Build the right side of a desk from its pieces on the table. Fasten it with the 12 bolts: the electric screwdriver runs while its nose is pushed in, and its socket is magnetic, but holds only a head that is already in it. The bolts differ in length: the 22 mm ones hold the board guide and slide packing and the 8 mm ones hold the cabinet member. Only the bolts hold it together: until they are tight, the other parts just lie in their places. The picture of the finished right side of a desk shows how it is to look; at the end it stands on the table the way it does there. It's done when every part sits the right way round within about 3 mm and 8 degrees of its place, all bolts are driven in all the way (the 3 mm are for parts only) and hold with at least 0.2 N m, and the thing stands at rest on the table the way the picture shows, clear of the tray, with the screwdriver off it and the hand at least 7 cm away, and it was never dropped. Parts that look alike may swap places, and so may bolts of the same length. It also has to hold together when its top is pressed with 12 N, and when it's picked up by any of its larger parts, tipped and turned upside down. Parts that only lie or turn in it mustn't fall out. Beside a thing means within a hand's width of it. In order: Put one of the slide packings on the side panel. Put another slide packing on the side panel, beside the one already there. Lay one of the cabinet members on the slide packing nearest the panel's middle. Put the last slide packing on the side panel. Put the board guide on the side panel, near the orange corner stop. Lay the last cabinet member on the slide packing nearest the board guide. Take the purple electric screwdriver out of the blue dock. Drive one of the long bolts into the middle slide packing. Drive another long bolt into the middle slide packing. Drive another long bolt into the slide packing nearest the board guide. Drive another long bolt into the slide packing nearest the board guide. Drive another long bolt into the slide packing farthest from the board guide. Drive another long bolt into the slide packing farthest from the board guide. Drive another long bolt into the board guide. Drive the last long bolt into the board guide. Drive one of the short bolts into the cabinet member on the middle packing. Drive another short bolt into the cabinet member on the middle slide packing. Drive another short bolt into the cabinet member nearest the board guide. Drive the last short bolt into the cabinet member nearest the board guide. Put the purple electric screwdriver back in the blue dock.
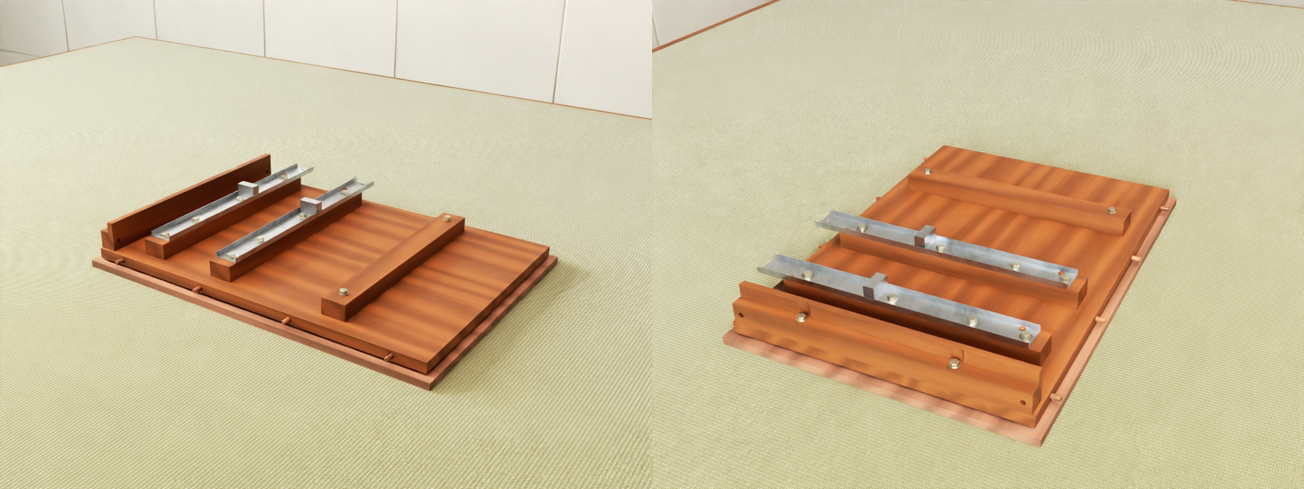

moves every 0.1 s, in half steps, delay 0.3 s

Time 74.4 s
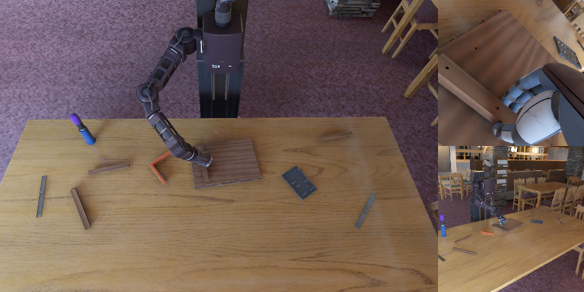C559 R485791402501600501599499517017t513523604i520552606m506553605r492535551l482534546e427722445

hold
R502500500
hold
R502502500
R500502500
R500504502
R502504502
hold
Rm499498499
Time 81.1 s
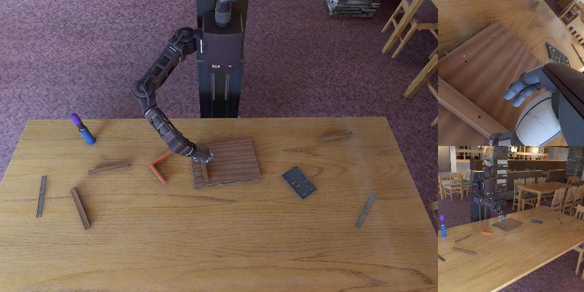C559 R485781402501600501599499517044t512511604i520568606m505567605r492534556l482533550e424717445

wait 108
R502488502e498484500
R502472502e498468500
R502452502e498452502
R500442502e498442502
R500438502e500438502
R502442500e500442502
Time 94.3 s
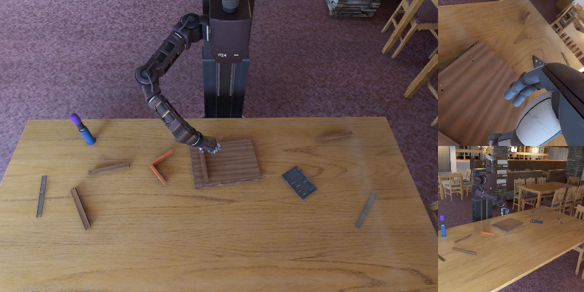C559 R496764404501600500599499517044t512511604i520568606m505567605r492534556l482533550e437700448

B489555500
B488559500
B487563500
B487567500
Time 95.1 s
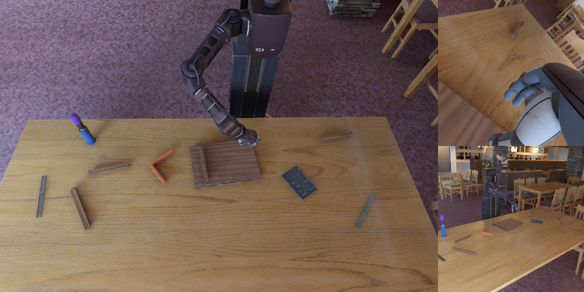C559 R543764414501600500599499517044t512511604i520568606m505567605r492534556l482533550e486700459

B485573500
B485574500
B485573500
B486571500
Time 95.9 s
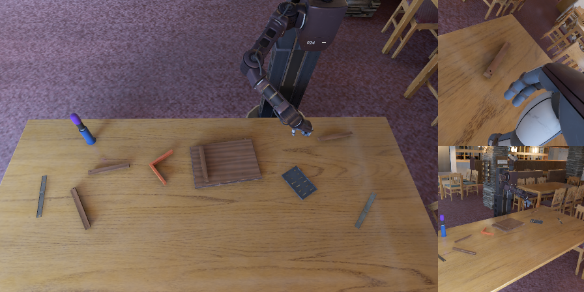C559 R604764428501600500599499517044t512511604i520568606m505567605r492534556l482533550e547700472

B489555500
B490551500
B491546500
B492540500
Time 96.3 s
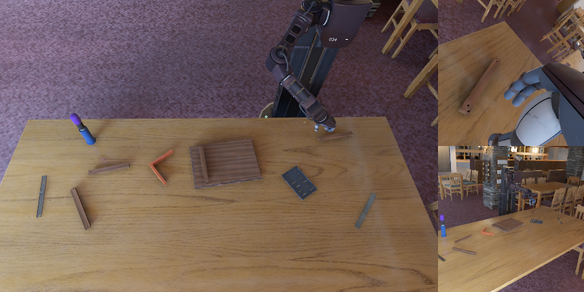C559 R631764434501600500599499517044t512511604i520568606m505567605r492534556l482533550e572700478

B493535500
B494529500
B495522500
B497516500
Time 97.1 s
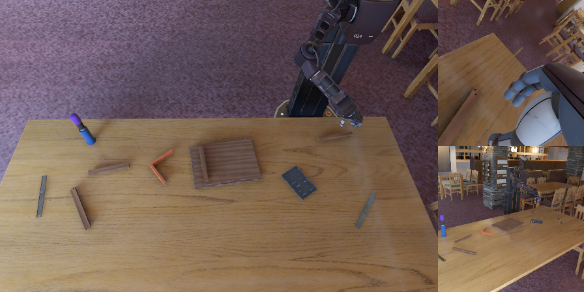C559 R658763440501600500599499517044t512511604i520568606m505567605r492534556l482533550e597700483

hold
hold
hold
hold
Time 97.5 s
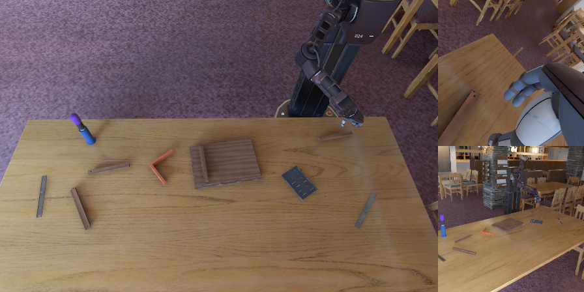C559 R658764440501600500599499517044t512511604i520568606m505567605r492534556l482533550e597700484

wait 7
R502498502500502500500
R500498504500506500500
R498498508500512500500
R498498514500520500500
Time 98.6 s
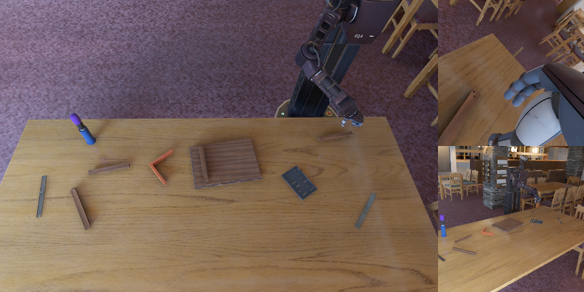C559 R658764440501600500599499517044t512511604i520568606m505567605r492534556l482533550e597700484

R496498518500528500500
R494498522500534500500
R492498524500538500500
R492498524500542500500
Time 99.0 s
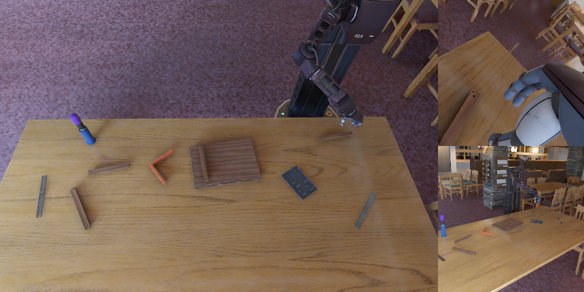C559 R658763441501600500600499504044t512511604i520568606m505567605r492534556l482533550e593699486

R492498524500542502500e472468520
R492498524500542502500
R494496524500542500500
R494498526502542500500
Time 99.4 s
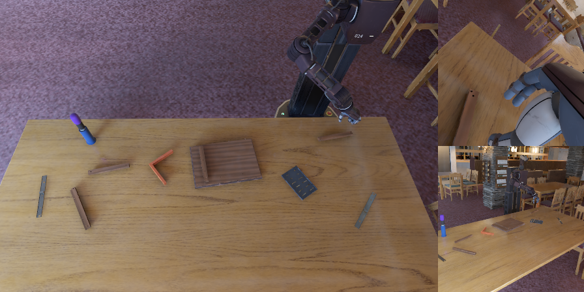C559 R656763445501600500598499480044t512511604i520568606m505567605r492534556l482533550e587695491

R494498526502542500500
R494498524502540500500
R494496522500540500500
R492498522500540500500
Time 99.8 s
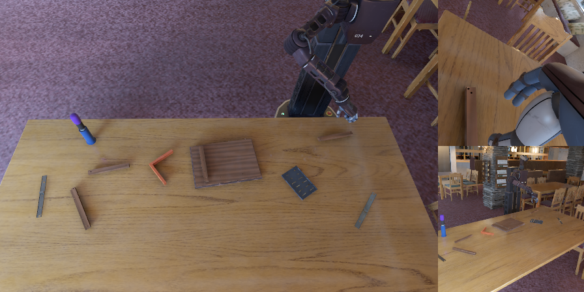C559 R654763449500600500589500454044t512511604i520568606m505567605r492534556l482533550e583690494

R492498522500540500500
R492498522500542500500
R492496520500542500500
R494498522500542500500
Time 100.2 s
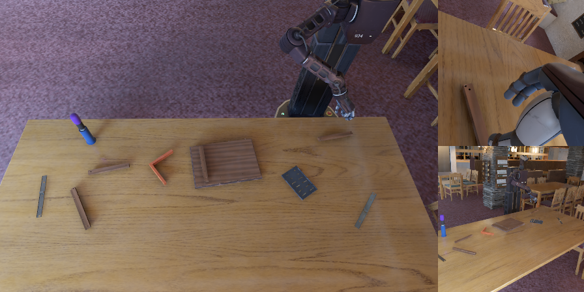C559 R652763454501600501571500430044t512511604i520568606m505567605r492534556l482533550e579694499

R494498524500542502500e498514506
R492500524500542502500
R494498522500540500500
R494500520500536500500
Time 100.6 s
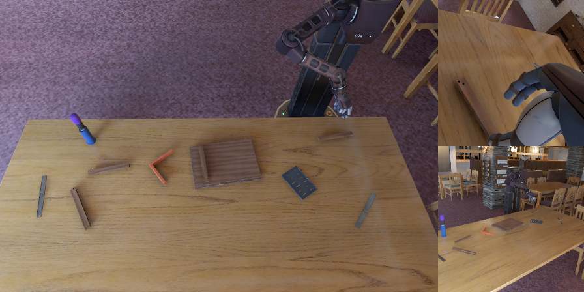C559 R651762458501600501552500414044t512511604i520568606m505567605r492534556l482533550e578699502

R496498516500528500500
R498500512502520502500
R500500508502510502500
hold
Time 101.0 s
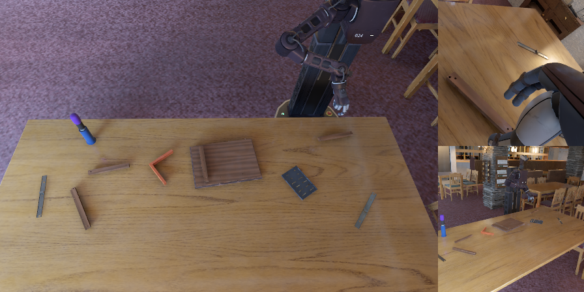C559 R649762462501600500528500404044t512511604i520568606m505567605r492534556l482533550e578701502

hold
R502500500500500500500
hold
hold
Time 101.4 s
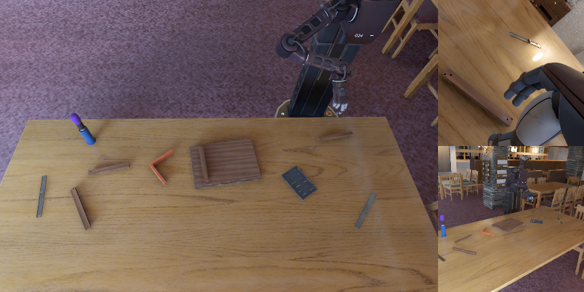C559 R648762463501600501521501402044t512511604i520568606m505567605r492534556l482533550e579702501

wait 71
R504506496496500500500
R506516490494500498500t500501500
R510532480488500498500i500499500
R514546468482500496500m500499500
R517562456476500496500t500505500i500498500m500498500r500500499l501500499e522546490
R521574448470500494500i500498500r500500498l501500498
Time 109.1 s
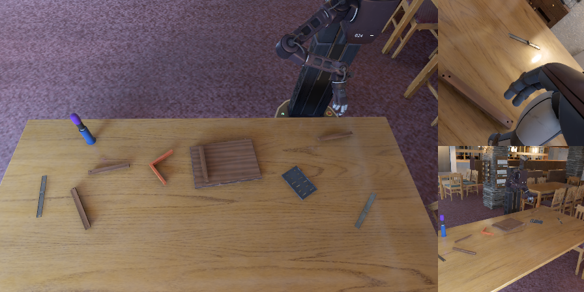C559 R649765460502600497521497402044t512511604i520568606m505567605r492534556l482533550e580704501

R521580446470498494500t500501500i500499500r499500500l501500500
R519580450472498494500t500498500l500500501
R515572464478500494500r500500501e532554502
R512562478484500496500
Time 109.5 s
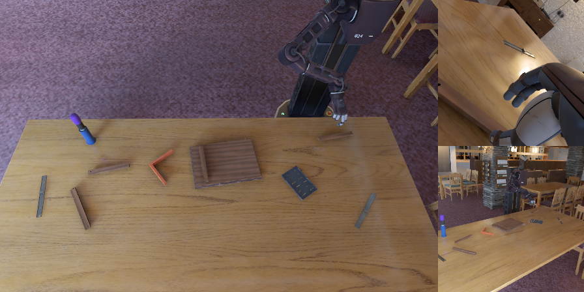C559 R653779450505598480521479405038t512515604i520566606m505566605r492534555l483533549e585715499

R508548488
R504534496
R502518500
R500510500
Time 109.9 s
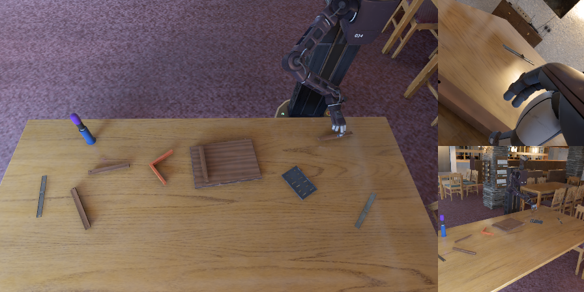C559 R655792444508595469521468408040t512513604i520566606m505566605r492534556l482533550e591724500

hold
hold
hold
Rt500505500i500494500m500496500
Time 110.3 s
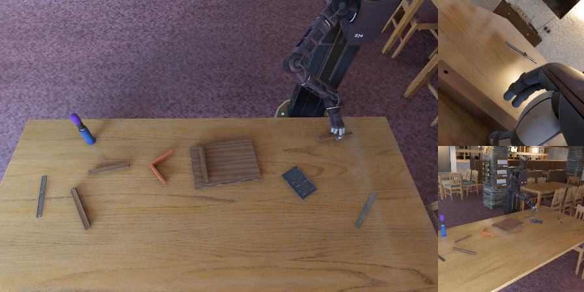C559 R655794444508595469521468408040t512513604i520566606m505566605r492534556l482533550e592726500

hold
Rt500505500i500494500m500496500
Rt500504500i500494500m500496500
Rt500504500i500494500m500496500
Rt500504500i500494500m500496500
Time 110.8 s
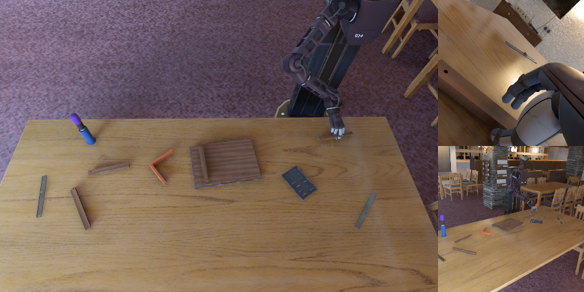C559 R655794444508595469521468408031t512517604i520560606m505562605r492534556l482533550e592726500

Rt500504500i500494500m501496500
Rt500504500i500494500m501496500
Rt500504500m500496500
Rt500499500i500499499m500496500
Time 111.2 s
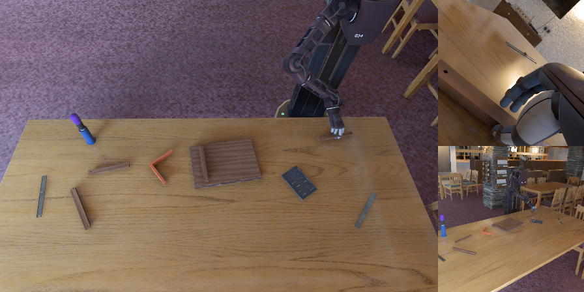C559 R655794444508595469521468408020t513522604i520553606m505557605r492534556l482533550e592726500

Rm500496500
Rm500496501
Rm500495500
Rm500495500
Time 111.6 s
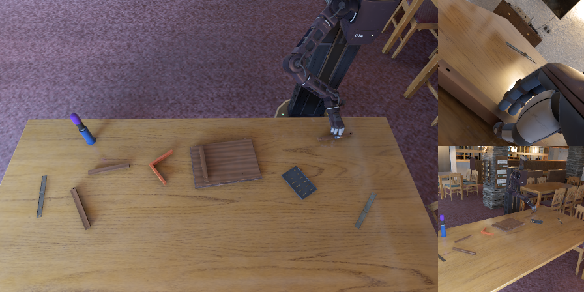C559 R655794444508595469521468408016t512523605i520550605m506552605r492534556l482533550e592726500

Rm500494499
Rm500493499
Rm500493499
Rt500505499i499499500m499496498l500500499
R502506504502500500500t501507499i499498500r500500498l500500498
R502506502508500502500m499496497
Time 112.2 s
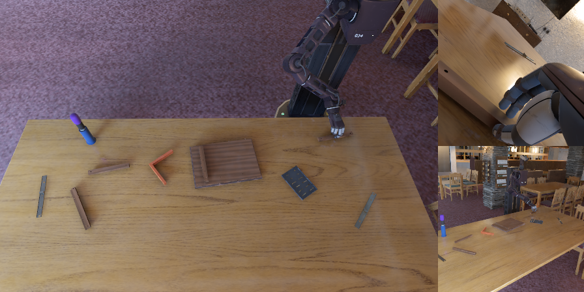C559 R655793444508595468521467408015t512522605i520551605m506548607r492534556l482533550e592726500

R502504500516500504500t501504499r500500497l500500498
R504504496526500506500l500500498
R506504492534500507500t500503499
R506504492538500507500r500501499
R504504492540500507500m500495499e523458456
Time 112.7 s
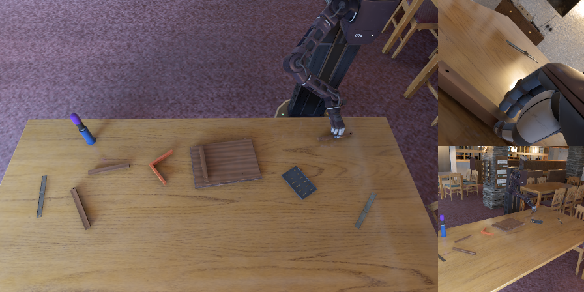C559 R655793444506596474521474406012t513525604i519549605m505549606r492534553l482533548e593724497

R504504494540500507500r500501499l500501499
R504504492540500507500t501504500
R504504494540500509500
R504504494538500509500
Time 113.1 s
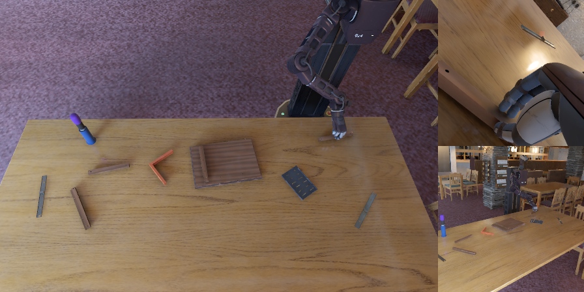C559 R656793442501600498522498402012t512524604i519549605m506549606r492534552l482533547e597716489

R504506494538500509500e545472463
R504506494538500507500
R504504492538500507500
R504504494538500507500
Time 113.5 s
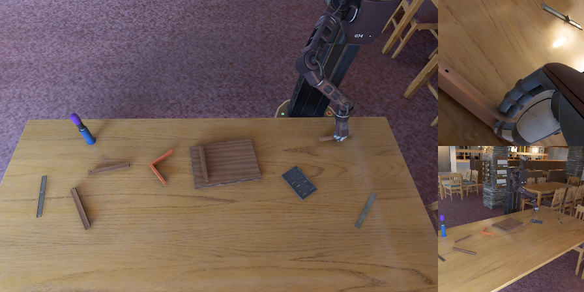C559 R656793441496597523521523405012t513525605i519549605m506549606r492535551l482534546e604709482

R504504494538500509500
R504504494536500509500t500504499
R504504496530500508500
R504502498520500504500
